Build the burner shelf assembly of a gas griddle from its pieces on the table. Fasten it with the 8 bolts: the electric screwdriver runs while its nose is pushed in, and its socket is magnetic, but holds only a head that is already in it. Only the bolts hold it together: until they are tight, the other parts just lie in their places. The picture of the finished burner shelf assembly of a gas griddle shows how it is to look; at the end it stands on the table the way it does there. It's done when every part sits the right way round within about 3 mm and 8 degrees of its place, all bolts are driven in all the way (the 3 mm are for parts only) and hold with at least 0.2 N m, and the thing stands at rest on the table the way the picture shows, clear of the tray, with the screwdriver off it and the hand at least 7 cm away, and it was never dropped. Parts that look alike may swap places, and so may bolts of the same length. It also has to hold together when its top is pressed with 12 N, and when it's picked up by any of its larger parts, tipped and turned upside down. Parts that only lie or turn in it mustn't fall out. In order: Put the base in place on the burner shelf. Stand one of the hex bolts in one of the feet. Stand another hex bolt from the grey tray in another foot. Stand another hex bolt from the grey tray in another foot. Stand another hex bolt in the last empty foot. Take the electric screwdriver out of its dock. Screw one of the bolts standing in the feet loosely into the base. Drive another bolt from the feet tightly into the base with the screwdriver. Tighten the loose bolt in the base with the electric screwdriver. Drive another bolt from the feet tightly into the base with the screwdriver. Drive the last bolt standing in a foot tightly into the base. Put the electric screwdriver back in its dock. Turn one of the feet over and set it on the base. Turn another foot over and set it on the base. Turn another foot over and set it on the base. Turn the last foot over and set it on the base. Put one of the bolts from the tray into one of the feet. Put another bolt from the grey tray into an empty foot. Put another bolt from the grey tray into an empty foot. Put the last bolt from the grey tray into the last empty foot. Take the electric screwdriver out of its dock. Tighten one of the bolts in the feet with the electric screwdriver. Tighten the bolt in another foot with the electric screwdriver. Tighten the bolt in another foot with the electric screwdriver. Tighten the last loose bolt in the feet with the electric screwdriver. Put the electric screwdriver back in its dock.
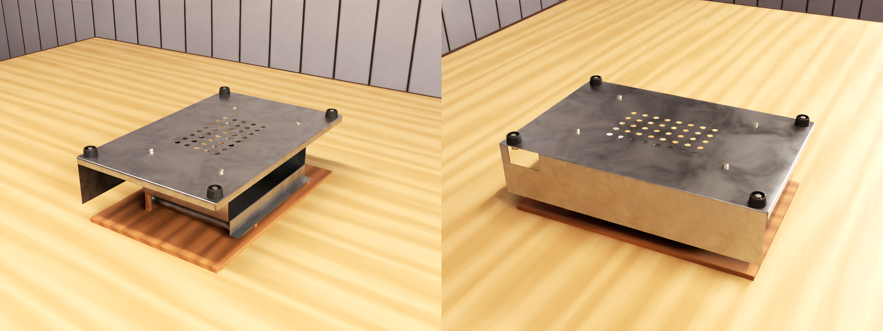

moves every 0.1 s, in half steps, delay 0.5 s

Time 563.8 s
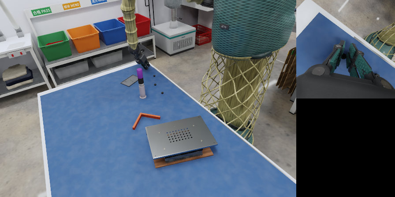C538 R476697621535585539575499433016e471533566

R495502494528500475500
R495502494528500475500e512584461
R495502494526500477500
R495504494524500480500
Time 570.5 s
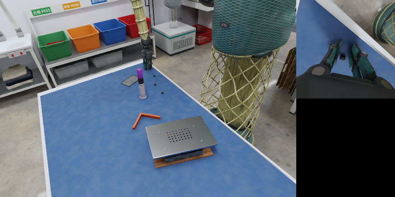C538 R479701623497600496575500434032e473524627

hold
hold
hold
hold
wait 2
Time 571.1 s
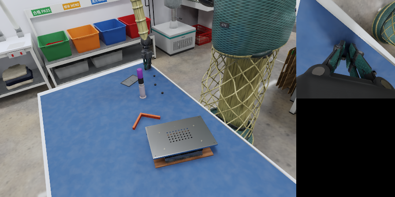C538 R478701624497600496575500434015e473524627

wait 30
R500490500
R502468500
R504442496502502500500
R505420489
R510410477504504498500
R518412460507506493500
R524424441509510491500
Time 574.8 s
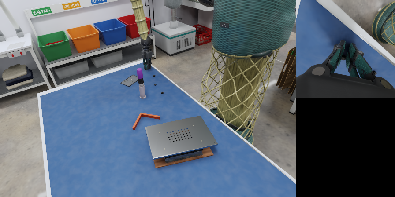C538 R478701624497600496575500434015e473523627

R531440423511512489500
R538458412513516485500
R539472406514518481500
R541480404516520480500
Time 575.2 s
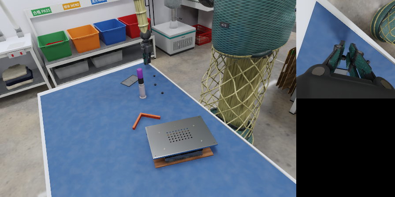C538 R479685621497600497574500432015e479507623

R541482402516522478500
R540484400516524476500
R537484402514524475500e533506388
R537486404512524475500
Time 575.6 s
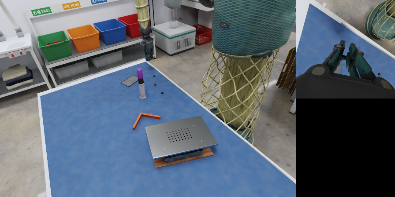C538 R486671606505600505567501426015e484494596

R534486400512524475500
R536486398511524473500
R536484398509524471500
R536484400507524471500
